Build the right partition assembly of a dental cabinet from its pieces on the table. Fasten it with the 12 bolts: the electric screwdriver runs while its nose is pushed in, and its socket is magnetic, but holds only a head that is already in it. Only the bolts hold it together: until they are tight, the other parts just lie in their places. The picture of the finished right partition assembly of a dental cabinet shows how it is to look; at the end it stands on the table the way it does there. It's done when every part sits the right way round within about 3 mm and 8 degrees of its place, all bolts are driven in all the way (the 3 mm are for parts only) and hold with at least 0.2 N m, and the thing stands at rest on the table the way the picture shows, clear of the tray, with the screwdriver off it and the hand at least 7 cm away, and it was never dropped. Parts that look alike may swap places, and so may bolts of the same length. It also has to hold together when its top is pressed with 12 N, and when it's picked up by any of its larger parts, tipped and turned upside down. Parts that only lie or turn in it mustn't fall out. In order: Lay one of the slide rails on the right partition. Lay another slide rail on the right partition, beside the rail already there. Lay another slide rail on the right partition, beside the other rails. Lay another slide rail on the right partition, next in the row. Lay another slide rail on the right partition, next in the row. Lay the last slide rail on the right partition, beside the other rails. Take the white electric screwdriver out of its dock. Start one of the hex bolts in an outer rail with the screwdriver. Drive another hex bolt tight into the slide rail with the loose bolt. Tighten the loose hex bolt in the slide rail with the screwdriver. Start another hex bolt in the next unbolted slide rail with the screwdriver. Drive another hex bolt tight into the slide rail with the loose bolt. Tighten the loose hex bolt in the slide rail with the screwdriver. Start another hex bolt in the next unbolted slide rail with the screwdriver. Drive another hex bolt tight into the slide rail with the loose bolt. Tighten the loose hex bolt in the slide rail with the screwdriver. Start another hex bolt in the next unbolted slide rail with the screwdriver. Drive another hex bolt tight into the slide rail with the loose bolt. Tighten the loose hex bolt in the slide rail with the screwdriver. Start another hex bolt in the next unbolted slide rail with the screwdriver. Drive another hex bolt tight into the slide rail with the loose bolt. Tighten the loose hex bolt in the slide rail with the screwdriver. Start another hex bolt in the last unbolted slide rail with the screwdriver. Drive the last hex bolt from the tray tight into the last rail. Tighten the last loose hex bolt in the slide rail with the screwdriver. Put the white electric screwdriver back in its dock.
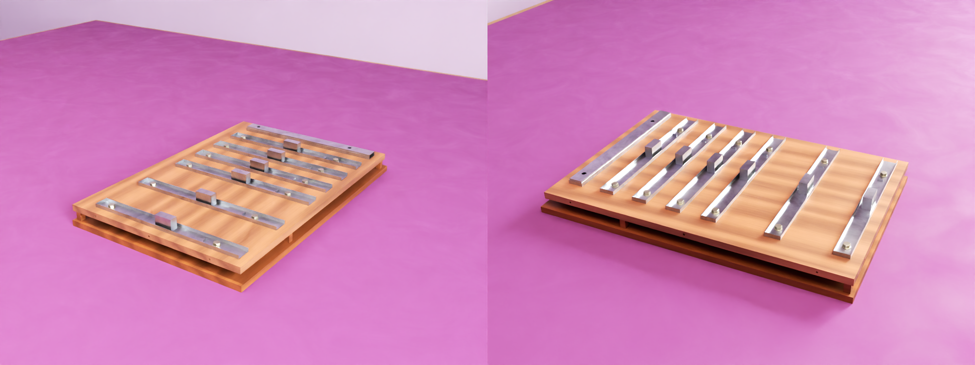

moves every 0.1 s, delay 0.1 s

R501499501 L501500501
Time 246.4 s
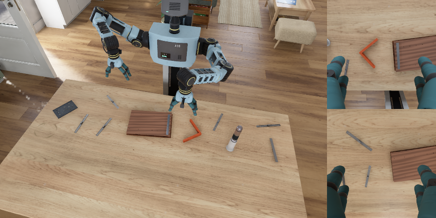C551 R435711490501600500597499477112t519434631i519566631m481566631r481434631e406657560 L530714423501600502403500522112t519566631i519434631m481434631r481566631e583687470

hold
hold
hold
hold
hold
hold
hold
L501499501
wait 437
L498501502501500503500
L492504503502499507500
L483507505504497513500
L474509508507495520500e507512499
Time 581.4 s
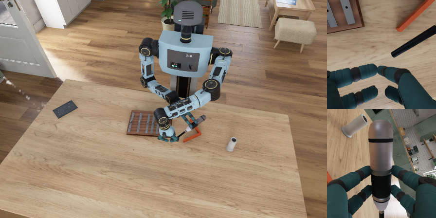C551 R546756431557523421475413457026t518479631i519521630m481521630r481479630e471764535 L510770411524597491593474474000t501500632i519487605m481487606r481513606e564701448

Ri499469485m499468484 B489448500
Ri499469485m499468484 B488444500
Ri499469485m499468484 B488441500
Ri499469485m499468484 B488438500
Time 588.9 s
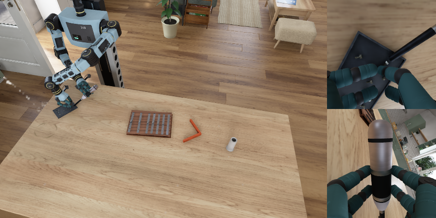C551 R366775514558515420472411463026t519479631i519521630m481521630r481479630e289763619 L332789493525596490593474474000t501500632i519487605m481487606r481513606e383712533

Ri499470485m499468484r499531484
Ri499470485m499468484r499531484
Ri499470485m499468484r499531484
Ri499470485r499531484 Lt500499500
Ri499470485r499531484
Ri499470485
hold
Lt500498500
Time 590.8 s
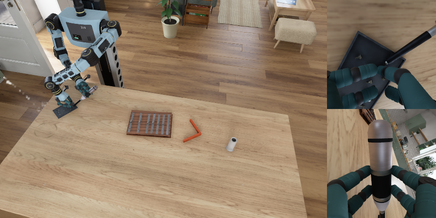C551 R365775513558516420473411463026t519479631i519521630m481521630r481479630e288763618 L332789493525596490593473474000t501500632i519487605m481487606r481513606e382712533

R498500499 Lt500498500
R498500499
R498500499
R498500499
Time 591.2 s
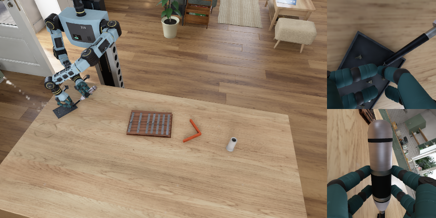C551 R364775512558516420473411463026t519479631i519521630m481521630r481479630e287763617 L332789493525596490593473474000t501500632i519487605m481487606r481513606e382712533

hold
R500498500
R502497501
R503495501 L500503500
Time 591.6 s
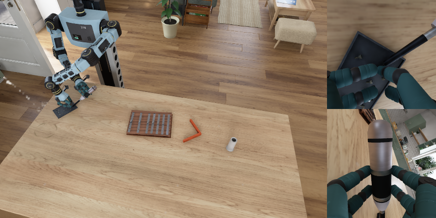C551 R364775512558516420473411463026t519479631i519521630m481521630r481479630e287763617 L332789493525596490593473474000t501500632i519487605m481487606r481513606e382712533

R504492502 L500499500
R504489502 L500495499
R504487503 L500493499500500500500
R503490503 L500492501t500500499
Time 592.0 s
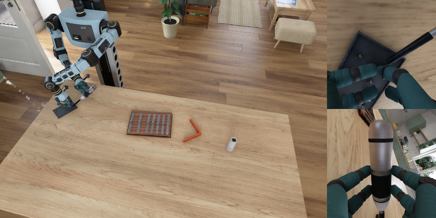C551 R365773512558516420472412462026t519479631i519521630m481521630r481479630e288763618 L332789493525596491593474473000t501499632i519487605m481487606r481513606e383712533

Lt500501500
L501497502
hold
hold
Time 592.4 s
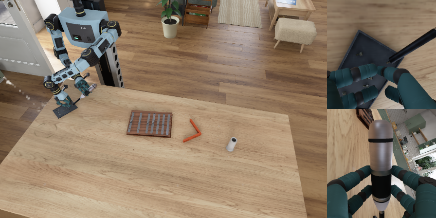C551 R365771513558516420472412462026t519479631i519521630m481521630r481479630e288763619 L332787493525596491593474473000t501499632i519487605m481487606r481513606e383711532

hold
hold
hold
hold
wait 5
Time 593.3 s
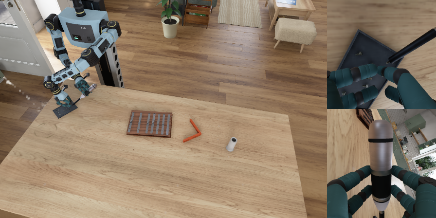C551 R365771513558516420472412462026t519479631i519521630m481521630r481479630e288763618 L332787493525596491593474473000t501499632i519487605m481487606r481513606e383711532

hold
hold
hold
hold
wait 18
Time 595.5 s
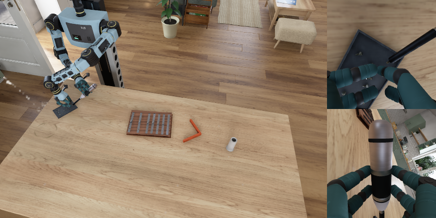C551 R365771513558516420472412462026t519479631i519521630m481521630r481479630e288763618 L332787493525596491593474473000t501499632i519487605m481487606r481513606e383711532

hold
hold
hold
hold
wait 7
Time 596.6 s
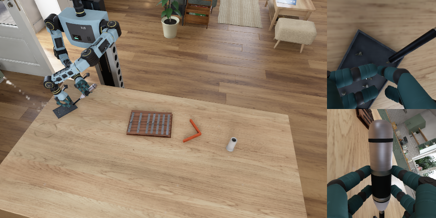C551 R365771513558516420472412462026t519479631i519521630m481521630r481479630e288763618 L332787493525596491593474473000t501499632i519487605m481487606r481513606e383711532

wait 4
Rm501468484r501532484
Ri501470486m501468484r501532484
Ri501470486m501468484r501532484
Ri501470486m501468484r501532484
Rm501468484r501532484
Rm501468484r501532484
Rm501468484r501532484
Rm501468484r501532484
Rm501468484r501532484
Ri501470486m501468484r501532484
Ri501470486m501468484r501532484 L501498501
Ri501470486m501468484r501532484 L501494501
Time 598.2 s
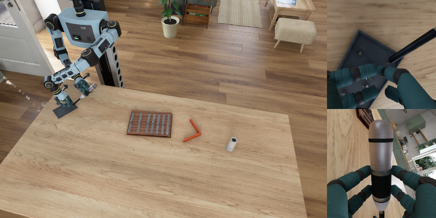C551 R365771513558516420472412462026t519479631i519521630m481521630r481479630e288763618 L332787493525596491593474473000t501499632i519487605m481487606r481513606e383711532

Ri501470486m501468484r501532484 L503489501500499501500
Ri501470486m501468484r501532484 L510481503503494503500e517487489
Ri501470486m501468484r501532484 L518474504507487506500
Ri501470486m501468484r501532484 L533469506512480510500
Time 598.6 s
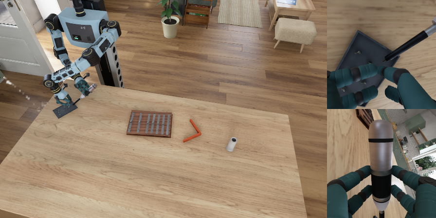C551 R365771513558516420472412462026t519479631i519521630m481521630r481479630e288763618 L334783493523597493594476476000t501499632i519487605m481487606r481513606e386709530

Ri501470486m501468484r501532484 L545466508515475512500
Ri501470486m501468484r501532484 L556467510516472513500
Ri501470486m501468484r501532484 L561471512517472513500e586495492
R501498501i501470486m501468484r501532484 L564476513517473513500
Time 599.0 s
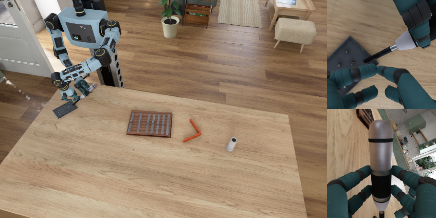C551 R365771513558516420472412462026t519479631i519521630m481521630r481479630e288762618 L347773496509599512600491501000t501499632i519487605m481487606r481513606e407705523

Ri501470486m501468484r501532484 L566481514516474513500
Rt499520493i501470486m501468484r501532484 L567486515516474512500
Ri501470486m501468484r501532484 L568490516516475512500e576502528
Ri501470486m501468484r501532484 L568494515515476511500
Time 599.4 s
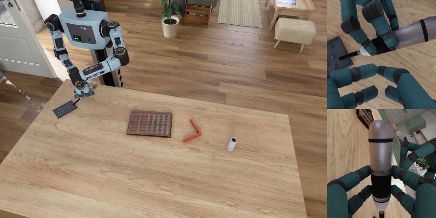C551 R366771513558516420472412462026t518479631i519521630m481521630r481479630e288764618 L368766500488595529595503530000t501499632i519487605m481487606r481513606e436705526

Ri501470486m501468484r501532484 L568497515515476511500
Ri501470486m501468484r501532484 L567500515515475512500
Ri501470486m501468484r501532484 L567503515516475512500
Ri501470486m501468484r501532484 L567506515516474513500
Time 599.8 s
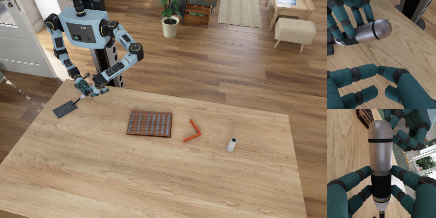C551 R366771513558516420472412462026t518479631i519521630m481521630r481479630e288763618 L390765504466586537582509556000t501499632i519487605m481487606r481513606e458705538

Ri501470486m501468484r501532484 L567510515516473513500
Ri501470486m501468484r501532484 L564514515517471513500
Ri501470486m501468484r501532484 L559517514517471514500
Ri501470486m501468484r501532484 L547517511515474512500
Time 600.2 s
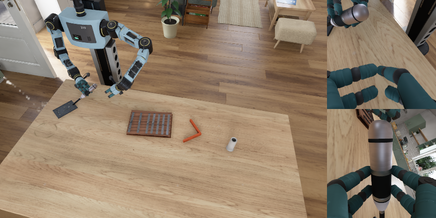C551 R366771513558516420472412462026t518479631i519521630m481521630r481479630e288763618 L411768508441572538559506580000t501499632i519487605m481487606r481513606e472705553

Ri501470486m501468484r501532484 L534515508512479510500
R499496501i501470486m501468484r501532484 L519511505508486506500
R499492501i501470486m501468484r501532484
R500488501501500499500i501470486m501468484r501532484
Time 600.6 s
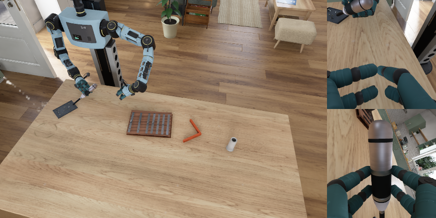C551 R366770513558516420472412462026t518479631i519521630m481521630r481479630e288763618 L422773510426560531539500592000t501499632i519487605m481487606r481513606e476705560

R501485502502498497500i501470486m501468484r501532484 L500499502
R504481502506496494500i501470486m501468484r501532484
R509477503510493491500i501470486m501468484r501532484
R516472503514491488500i501470486m501468484 L499499501
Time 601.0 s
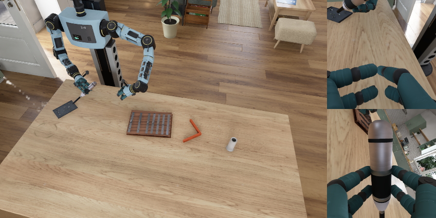C551 R367765513561517422470415458026t518479631i519521630m481521630r481479630e287763617 L423773510425559530538500593000t501499632i519487605m481487606r481513606e477705561

R522469503517489485500i501470486m501468484
R529469502518488484500i501470486
R533470501518487484500
R536472500518487484500
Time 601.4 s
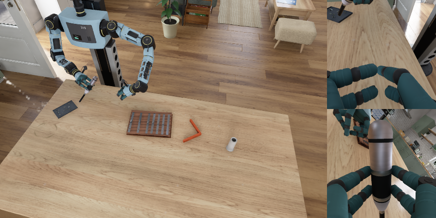C551 R374756513572519434463430439026t518479631i519521630m481521630r481479630e285762607 L423773510425559531538500593000t501499632i519487605m481487606r481513606e477705561

R538473499518488484500
R538476497518488484500
R538478496518488484500
R537481494517488485500
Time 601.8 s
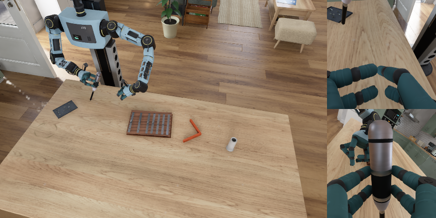C551 R387748512584517449462452421026t518479631i519521630m481521630r481479630e289759595 L423773510426559531538500593000t501499632i519487605m481487606r481513606e477705561

R534484493517489485500
R531487492517489485500
R527489491517490486500
R522491489516490486500
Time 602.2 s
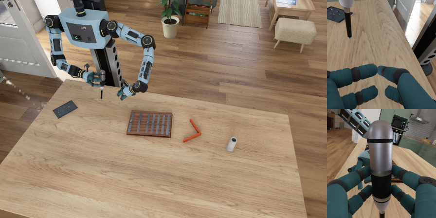C551 R399743510592511463467475409026t518479631i519521630m481521630r481479630e296756585 L423773510426559531538500593000t501499632i519487605m481487606r481513606e477705561

R517493488515490487500
R511495489513492488500
R506496491510494490500
R502497495506496494500
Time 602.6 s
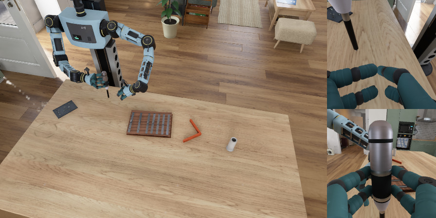C551 R405741506597502475475495403026t518479631i519521630m481521630r481479630e304752579 L423773510426559531538500593000t501499632i519487605m481487606r481513606e477705561

hold
R500499501t501520493
R500499501
R500499501500501500500
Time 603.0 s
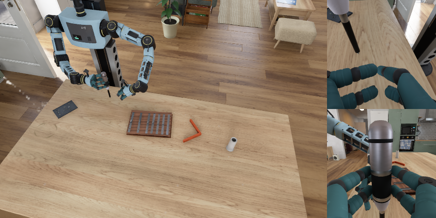C551 R405741505598500478478500402026t518479631i519521630m481521630r481479630e307751578 L423773510426559531538500593000t501499632i519487605m481487606r481513606e477705561

hold
hold
hold
hold
B500501500
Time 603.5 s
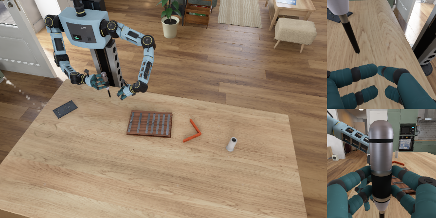C551 R405741504597500477477500403026t518479631i519521630m481521630r481479630e307752578 L423773510425559531538500593000t501499632i519487605m481487606r481513606e477705561

B501506500
B502514500
B503522500
B503529500
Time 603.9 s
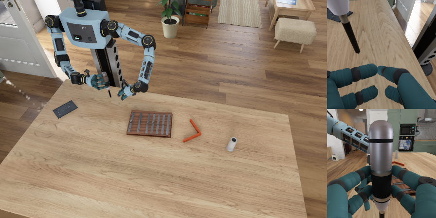C551 R407740504597499477477500403026t518479631i519521630m481521630r481479630e309751577 L425773509426560531538500593000t501499632i519487605m481487606r481513606e479705560

B504535500
B505541500
B506547500
R499499501 B506551500
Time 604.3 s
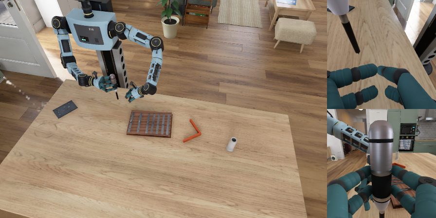C551 R422741498597500477477500403026t518479631i519521630m481521630r481479630e324751572 L440773504426559531538500593000t501499632i519487605m481487606r481513606e494705555

B507554500
B507557500
B507559499
B507559499
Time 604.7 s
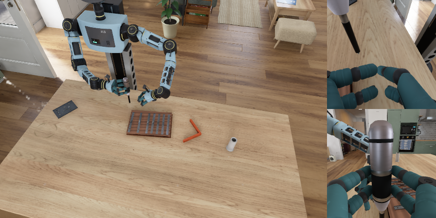C551 R445741490597500477477500403026t518479631i519521630m481521630r481479630e346752564 L462773496426559531538500593000t501499632i519487605m481487606r481513606e516705546

B507559500
B507558500
B507555500
B506552500
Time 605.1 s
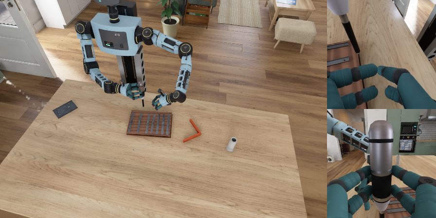C551 R469741481597500477477500403026t518479631i519521630m481521630r481479630e371752555 L487773487426559531538500593000t501499632i519487605m481487606r481513606e541705537

B506548500
B505543500
B504537500
B504530500
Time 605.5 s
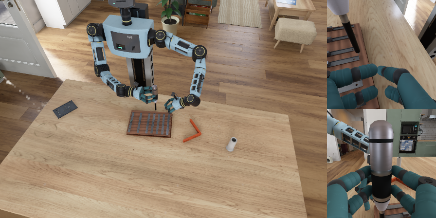C551 R490741474597500477477500403026t518479631i519521630m481521630r481479630e391752548 L507773479425559531538500593000t501499632i519487605m481487606r481513606e561705530

B503523500
B502516500
B501508500
hold
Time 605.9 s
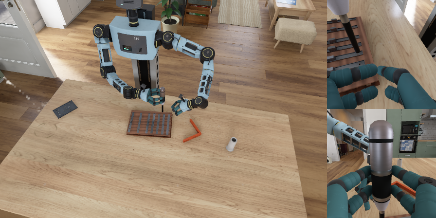C551 R500741470597500477477500403026t518479631i519521630m481521630r481479630e401752544 L517773476425559531538500593000t501499632i519487605m481487606r481513606e571705526

hold
hold
hold
hold
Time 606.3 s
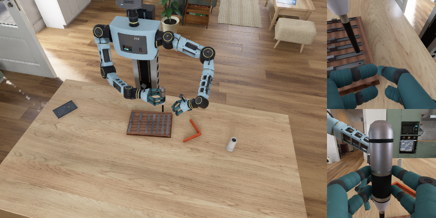C551 R500741470597500477477500403026t518479631i519521630m481521630r481479630e402752544 L517773476426559531538500592000t501499632i519487605m481487606r481513606e572705526

hold
hold
hold
hold
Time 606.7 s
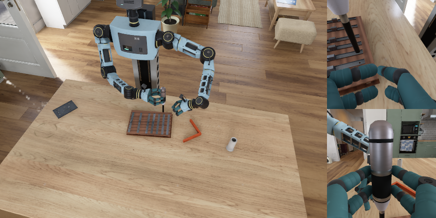C551 R500741470597500477477500403026t518479631i519521630m481521630r481479630e402752544 L518773476426559531538500593000t501499632i519487605m481487606r481513606e572705526

hold
hold
hold
hold
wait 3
